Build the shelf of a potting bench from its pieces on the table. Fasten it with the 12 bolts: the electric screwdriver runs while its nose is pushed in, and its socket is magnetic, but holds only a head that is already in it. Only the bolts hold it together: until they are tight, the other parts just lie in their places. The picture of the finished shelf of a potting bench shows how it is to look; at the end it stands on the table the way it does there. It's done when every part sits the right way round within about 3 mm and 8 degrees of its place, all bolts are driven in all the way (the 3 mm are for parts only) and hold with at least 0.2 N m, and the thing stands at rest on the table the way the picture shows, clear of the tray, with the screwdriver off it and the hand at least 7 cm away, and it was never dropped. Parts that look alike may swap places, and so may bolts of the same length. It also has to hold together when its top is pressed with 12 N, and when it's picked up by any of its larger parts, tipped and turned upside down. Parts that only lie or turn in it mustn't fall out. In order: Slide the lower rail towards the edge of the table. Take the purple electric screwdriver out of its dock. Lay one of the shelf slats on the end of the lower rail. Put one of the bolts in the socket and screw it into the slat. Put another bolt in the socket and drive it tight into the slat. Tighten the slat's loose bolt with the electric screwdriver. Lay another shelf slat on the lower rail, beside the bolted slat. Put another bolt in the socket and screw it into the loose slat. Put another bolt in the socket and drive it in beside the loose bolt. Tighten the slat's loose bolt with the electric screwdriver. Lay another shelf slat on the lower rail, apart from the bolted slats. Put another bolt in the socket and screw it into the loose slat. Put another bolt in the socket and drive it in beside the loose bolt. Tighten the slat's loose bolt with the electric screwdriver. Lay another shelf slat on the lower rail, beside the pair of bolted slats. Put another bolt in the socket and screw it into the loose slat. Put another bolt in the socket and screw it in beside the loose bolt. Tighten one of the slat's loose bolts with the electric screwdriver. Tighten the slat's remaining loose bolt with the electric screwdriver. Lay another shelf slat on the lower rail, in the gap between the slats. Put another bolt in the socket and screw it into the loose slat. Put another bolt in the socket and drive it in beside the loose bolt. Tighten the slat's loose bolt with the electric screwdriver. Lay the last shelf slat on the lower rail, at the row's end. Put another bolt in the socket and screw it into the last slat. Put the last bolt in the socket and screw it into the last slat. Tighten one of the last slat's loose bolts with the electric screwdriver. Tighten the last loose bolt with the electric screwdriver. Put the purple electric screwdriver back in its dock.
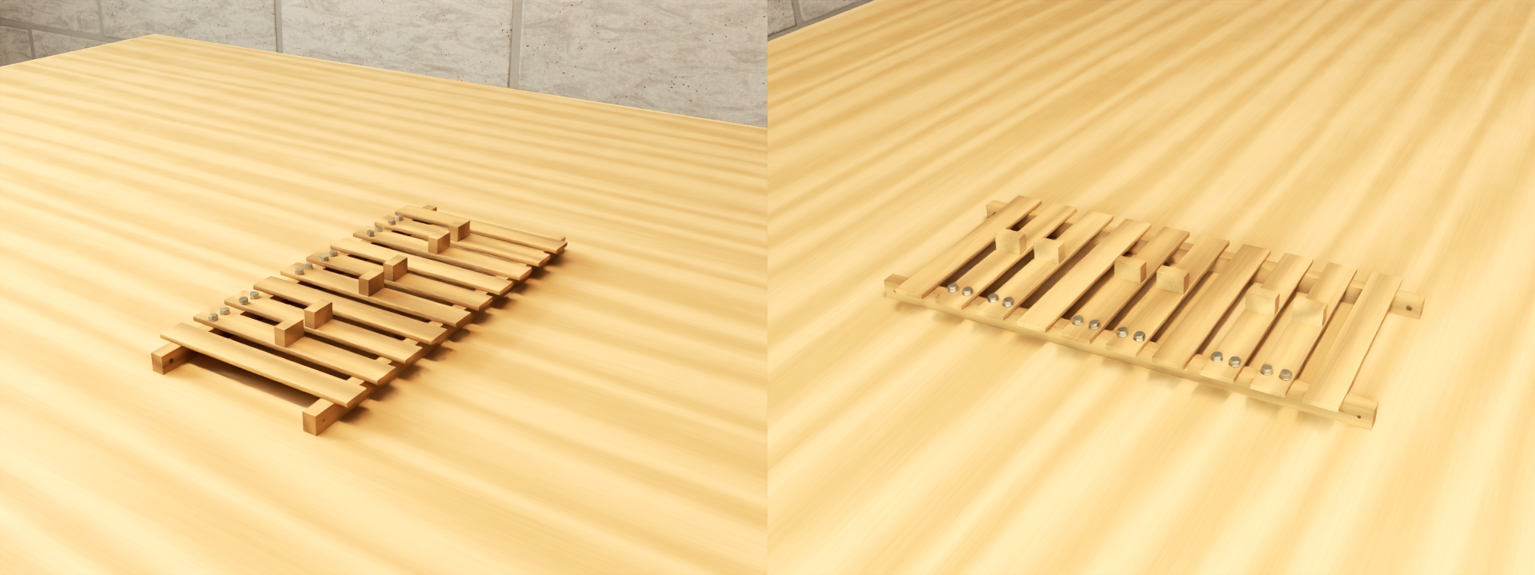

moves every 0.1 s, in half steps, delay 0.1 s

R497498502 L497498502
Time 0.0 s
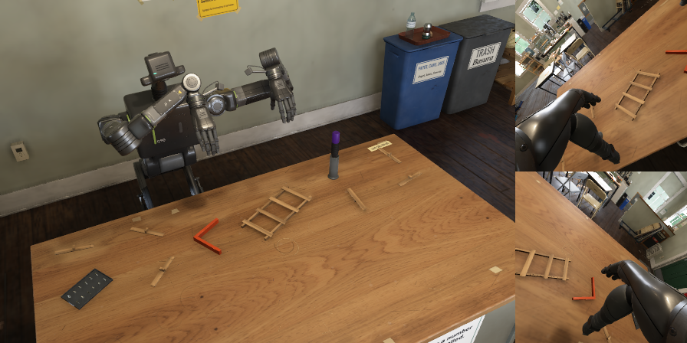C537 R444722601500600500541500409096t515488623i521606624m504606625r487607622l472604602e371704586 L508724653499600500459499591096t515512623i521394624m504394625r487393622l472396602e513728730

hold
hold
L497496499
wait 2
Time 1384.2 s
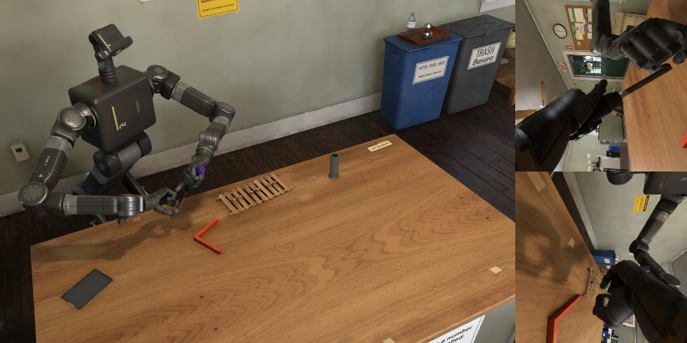C537 R409777573575566509495492600004t517533607i518560608m506544574r490540566l479539560e301734544 L434747559530558424576534556000t565404579i521471573m505473563r489475557l471455574e448740684

R483494503499500503500 L518462515
R496486505499502505500 L522454526e518472519
R532498516497504511500 L530438540
R572518525497506515500 L536426551
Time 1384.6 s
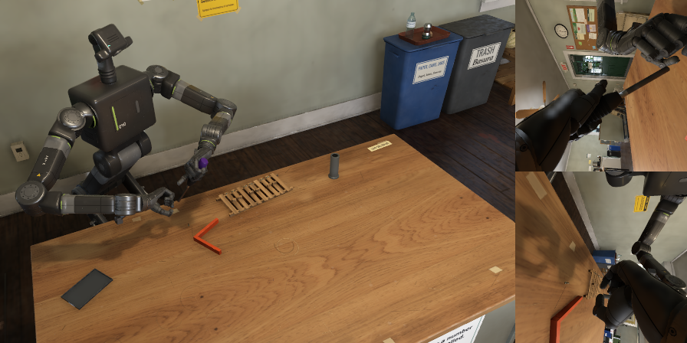C537 R407776573573568508496493600004t517533607i518560608m506544574r490540566l479539560e299733544 L437740562530558424576534556000t565404579i521471573m505473563r489475557l471455574e450737686

R596530530497508518500 L540418558
R600530530496508516500 L540418558
R596528530496508516500e611508512 L537416555
R595528528496508516500 L531422549
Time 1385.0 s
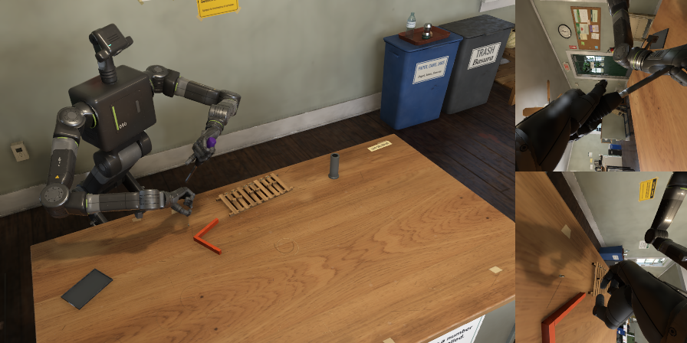C537 R425783578565576503501494600004t517533607i518560608m506544574r490540566l479539560e317737545 L445725573530558424576534556000t565404579i521471573m505473563r489475557l471455574e455730694

R592528527496510516500 L522440538
R593530529496510516500 L514460524
R592528527496508516500 L507480512
R583526523497506515500
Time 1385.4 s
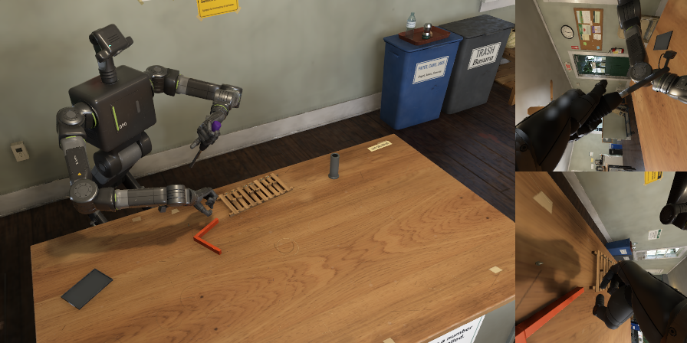C537 R444789583556583498508497600004t517533607i518560608m506544574r490540566l479539560e339738550 L449715579530558424576534556000t565404579i521471573m505473562r489475557l471455574e457724699

R565518516497506511500
R540512509497504506500e552492530
R518502503
hold
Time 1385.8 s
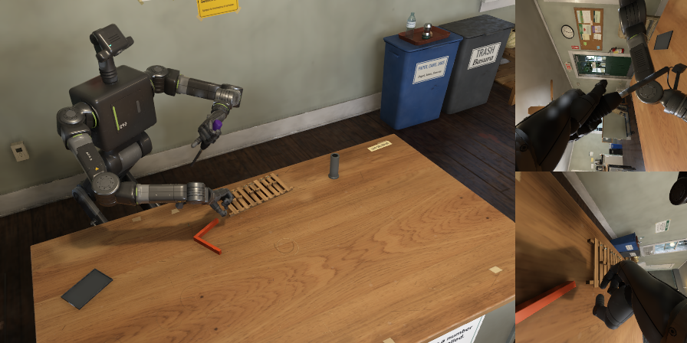C537 R455793586549587495511500599004t517533607i518560608m506544574r490540566l479539560e355738558 L450715579530558424576534556000t565404579i521471573m505473563r489475557l471455574e457724699

hold
R498498501500500500500
hold
hold
